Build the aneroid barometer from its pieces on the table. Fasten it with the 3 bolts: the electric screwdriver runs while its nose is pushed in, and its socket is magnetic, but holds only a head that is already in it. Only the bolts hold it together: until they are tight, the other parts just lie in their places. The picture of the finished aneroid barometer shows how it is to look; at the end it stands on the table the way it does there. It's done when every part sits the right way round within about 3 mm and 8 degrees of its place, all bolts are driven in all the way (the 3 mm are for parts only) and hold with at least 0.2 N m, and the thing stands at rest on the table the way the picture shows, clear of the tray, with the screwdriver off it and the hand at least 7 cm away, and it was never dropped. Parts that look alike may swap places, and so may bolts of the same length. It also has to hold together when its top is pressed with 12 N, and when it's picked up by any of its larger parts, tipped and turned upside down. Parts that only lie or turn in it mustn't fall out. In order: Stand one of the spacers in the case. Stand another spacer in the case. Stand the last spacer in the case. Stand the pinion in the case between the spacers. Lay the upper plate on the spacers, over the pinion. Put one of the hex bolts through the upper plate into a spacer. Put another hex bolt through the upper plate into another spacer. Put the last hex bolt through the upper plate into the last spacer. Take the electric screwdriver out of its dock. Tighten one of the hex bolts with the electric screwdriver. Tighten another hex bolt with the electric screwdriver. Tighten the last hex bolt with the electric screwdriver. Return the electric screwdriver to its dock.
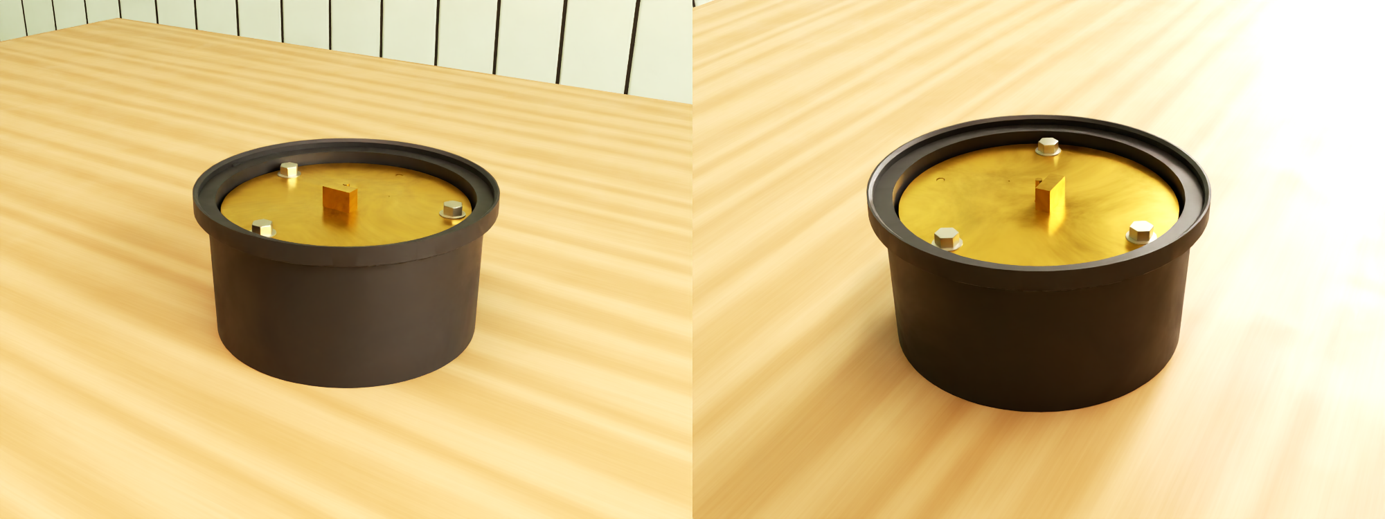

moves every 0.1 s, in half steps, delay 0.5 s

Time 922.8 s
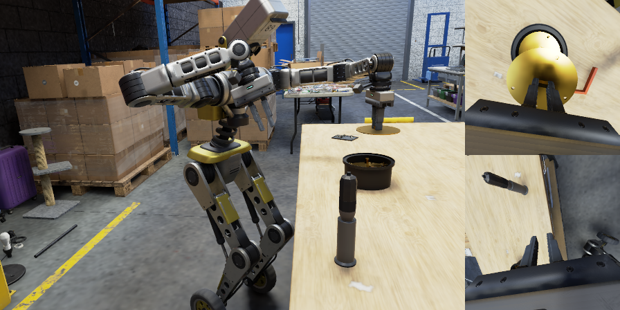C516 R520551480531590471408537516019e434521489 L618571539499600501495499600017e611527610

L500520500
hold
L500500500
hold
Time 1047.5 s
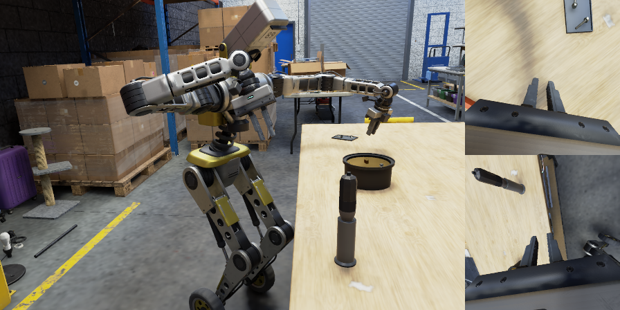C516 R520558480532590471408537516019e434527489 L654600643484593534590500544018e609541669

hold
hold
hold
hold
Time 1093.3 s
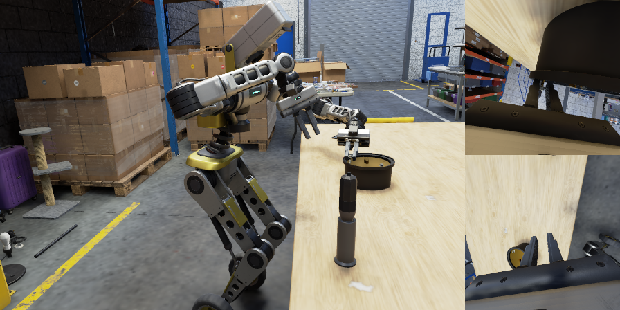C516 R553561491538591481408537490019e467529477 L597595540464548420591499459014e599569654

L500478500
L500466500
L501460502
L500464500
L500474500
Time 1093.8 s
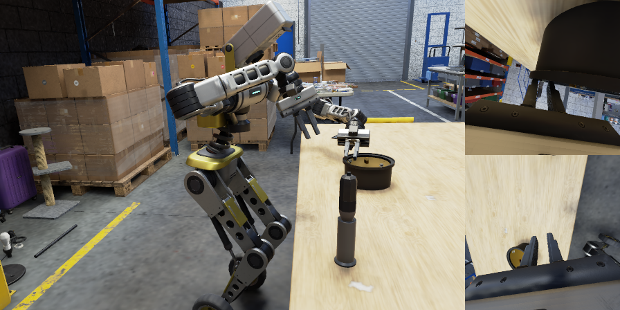C516 R554561491538591481408537490019e467529477 L597595540464548420591500459019e599569654

L500486500
hold
hold
hold
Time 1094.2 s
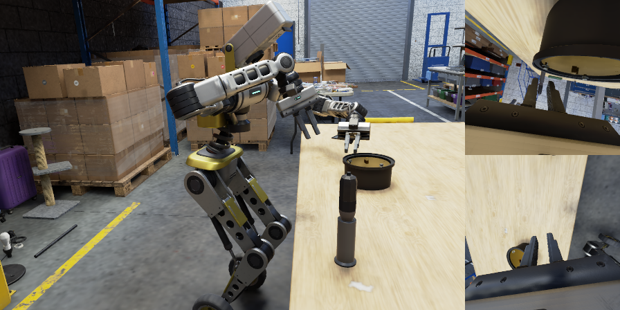C516 R553561491538591481408537490019e467529477 L597587540464548420591499459019e600566654

hold
hold
hold
hold
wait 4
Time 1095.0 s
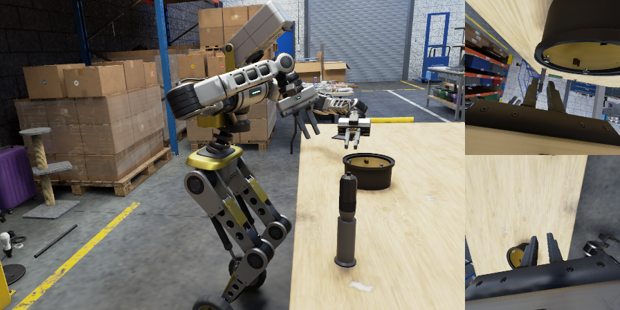C516 R553561491538591481408537490019e467529477 L597585540464548420591499459019e601564654

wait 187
L501490502500498500500
L501474504
L508472523506486498500
L520480548511468496500
L527494573516452496500
L533504588518444497500
L535512594521442499500
L533512594522440502500
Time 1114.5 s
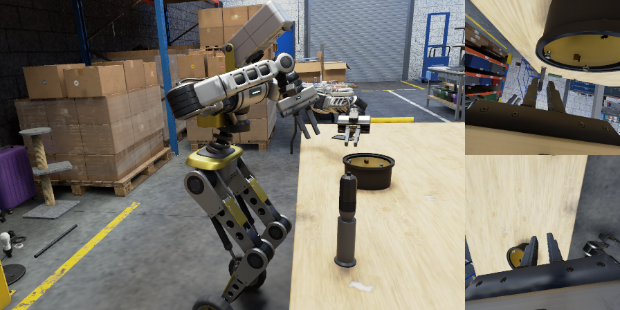C516 R554561491538591481408537490019e467529477 L597581541466548419592500461019e601563655

L533512594521440505500
L535512594521440505500
L537514593520440508500
L537514593519438510500
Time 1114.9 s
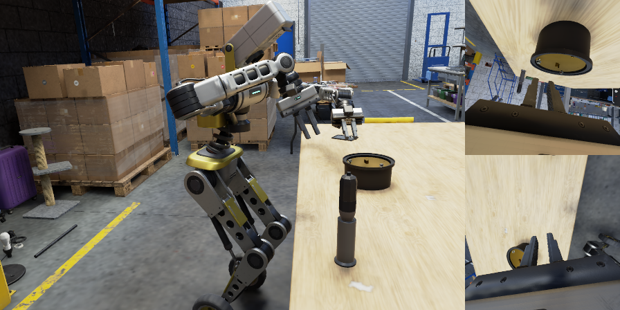C516 R554561491538591481408537490019e467529477 L603581557496558419600499495019e601553671

L535514594519438512500
L533514594518440515500e489484521
L533514594517440517500
L534514596515440518500
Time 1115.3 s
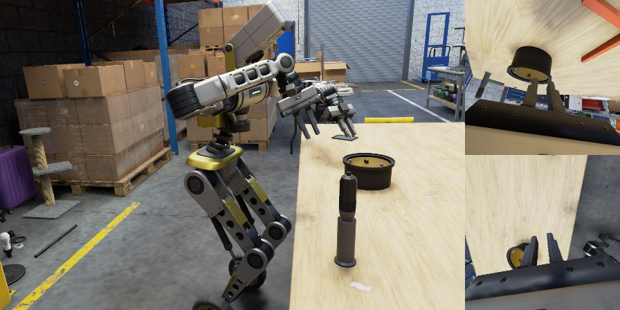C516 R553561491538591481408537490019e467529477 L610583577527570434593500537019e596549684

L533514594513440519500
L531514595510440520500
L531512595508438521500
L533512594506440521500
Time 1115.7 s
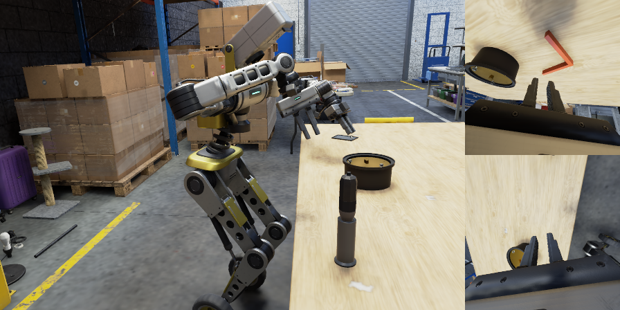C516 R553561491538591481408537490019e467530477 L617586597544580459568500574019e592546691

L533514594504440522500e482488521
L533514594501440521500
L532512593499440520500
L530514593497442520500
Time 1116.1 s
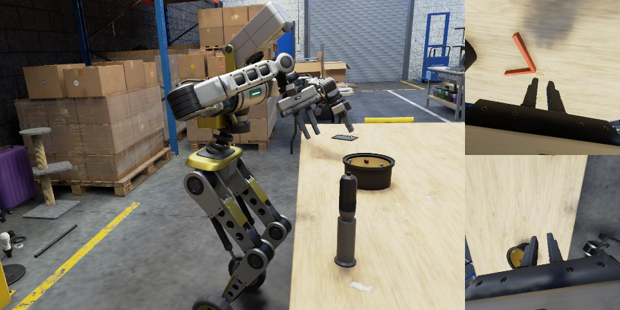C516 R554561491538590481408537490019e467530477 L624589617544589486529501596019e589545696

L530512593492442520500
L530510593490440519500
L530510591490440519500
L531512591489442517500
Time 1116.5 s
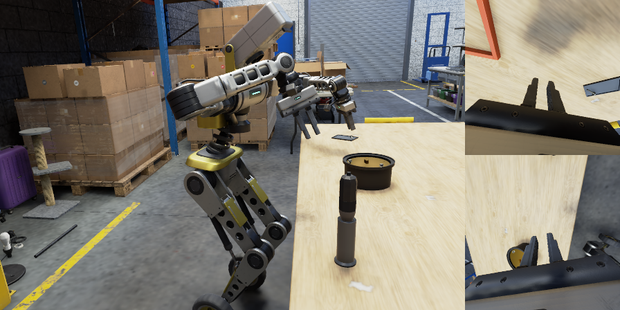C516 R553561491538590481408537490019e467530477 L631591637532595504485501599019e585543700

L531512591486442514500
L530512593483440513500
L530514593483440511500
L531514591482442509500
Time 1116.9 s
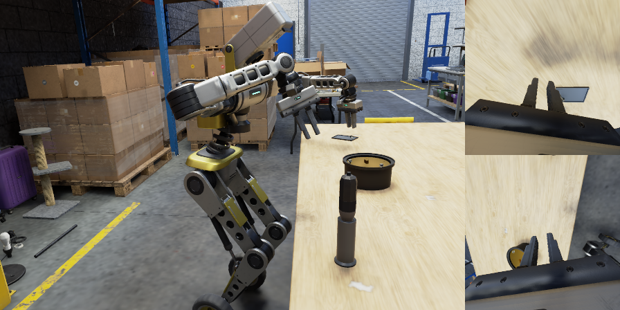C516 R553561491538590481408537490019e467530477 L637594657514599508444501583019e580542705

L527526578485450506500
L522542558489460504500
L514546533492476503500
L505540513
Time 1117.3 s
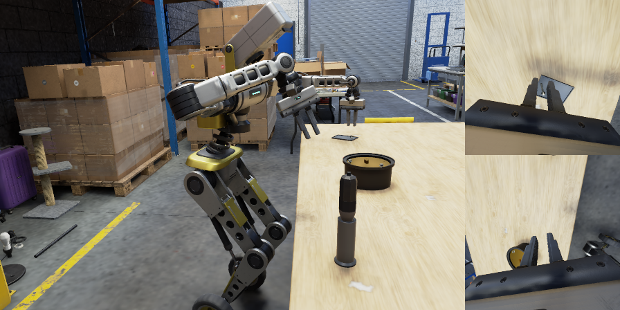C516 R553561491538590481408537490019e467530477 L644597677501600500414500551019e578542707

L499524503
hold
hold
hold
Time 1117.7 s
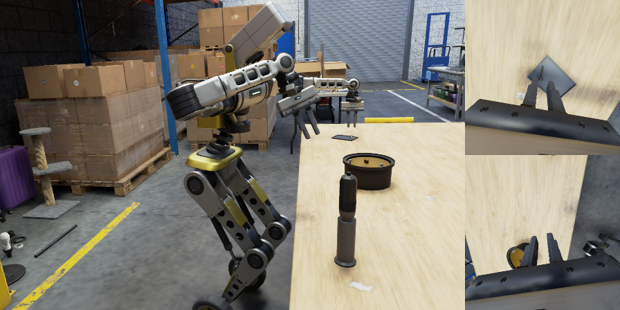C516 R553561491538590481408537490019e467530477 L649603692498599489402500519019e578543706

hold
hold
hold
hold
